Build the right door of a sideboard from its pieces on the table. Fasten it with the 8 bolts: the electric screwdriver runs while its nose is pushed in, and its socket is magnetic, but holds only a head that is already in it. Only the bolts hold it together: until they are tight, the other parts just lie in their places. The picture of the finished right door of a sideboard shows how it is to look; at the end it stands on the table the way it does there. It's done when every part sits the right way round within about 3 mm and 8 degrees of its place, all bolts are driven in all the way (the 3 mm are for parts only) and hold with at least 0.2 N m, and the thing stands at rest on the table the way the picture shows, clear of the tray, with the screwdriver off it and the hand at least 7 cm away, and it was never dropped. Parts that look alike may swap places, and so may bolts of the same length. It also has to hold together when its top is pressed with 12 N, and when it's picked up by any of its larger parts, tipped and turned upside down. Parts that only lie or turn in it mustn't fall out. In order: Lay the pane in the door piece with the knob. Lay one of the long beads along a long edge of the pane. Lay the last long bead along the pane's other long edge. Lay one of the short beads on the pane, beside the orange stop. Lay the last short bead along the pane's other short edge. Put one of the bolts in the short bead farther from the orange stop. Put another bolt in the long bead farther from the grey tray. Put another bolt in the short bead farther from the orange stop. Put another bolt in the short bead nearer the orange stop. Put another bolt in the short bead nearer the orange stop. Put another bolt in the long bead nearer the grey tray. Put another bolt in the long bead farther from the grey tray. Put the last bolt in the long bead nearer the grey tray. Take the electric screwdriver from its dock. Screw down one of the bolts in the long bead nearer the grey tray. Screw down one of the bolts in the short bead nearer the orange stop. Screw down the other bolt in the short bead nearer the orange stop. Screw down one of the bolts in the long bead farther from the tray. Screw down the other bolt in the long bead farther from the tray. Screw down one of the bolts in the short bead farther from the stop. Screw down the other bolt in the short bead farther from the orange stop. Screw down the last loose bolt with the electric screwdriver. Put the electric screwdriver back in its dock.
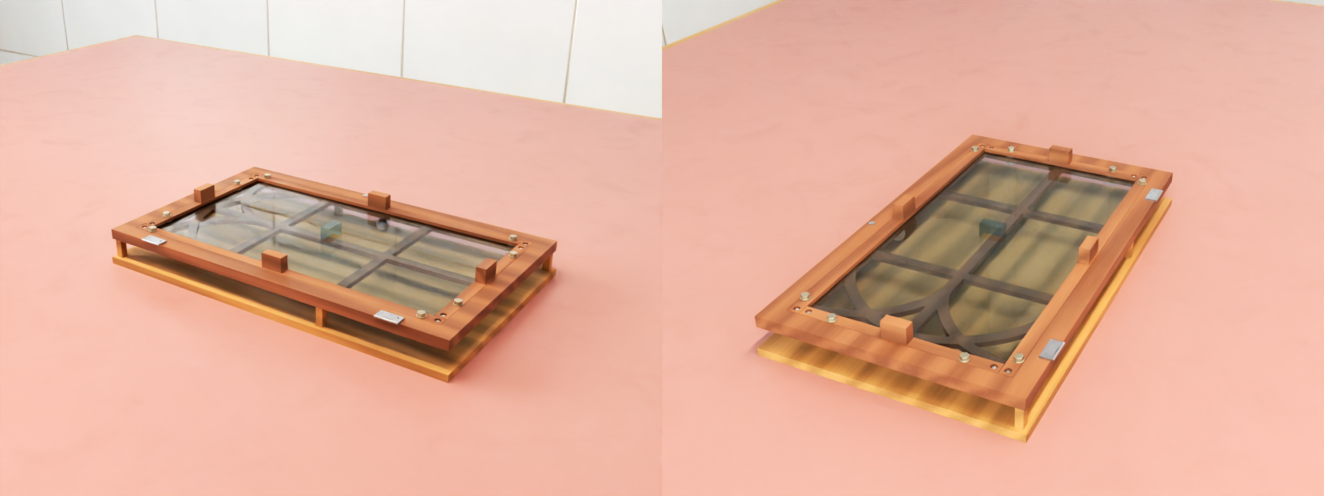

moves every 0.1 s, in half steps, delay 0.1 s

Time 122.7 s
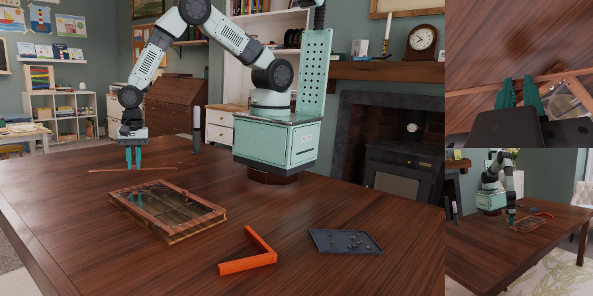C514 R431581491500600500599500517017e477455501

R520498442500538500500
R522498440500538500500
R520498444500536500500
R520500442500536500500
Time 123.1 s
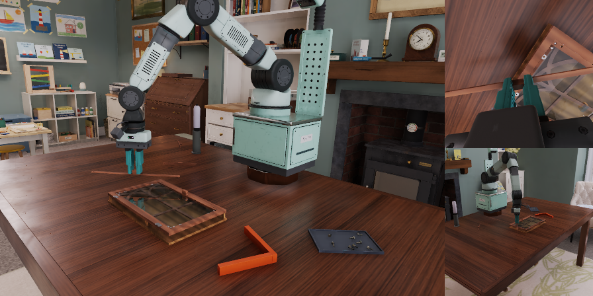C514 R435580481500600500600500492017e483456490

R518498443500536500500
R520498442500538500500
R520500444500538500500
R520500444500538502500
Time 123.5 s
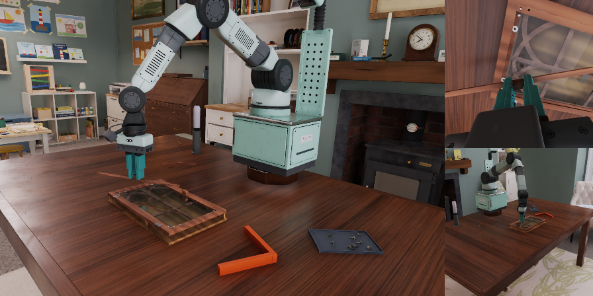C514 R439580468500600500594500466017e489458481

R520498440500538500500
R519500436500536500500
R525504428500532500500
R527508424500526502500
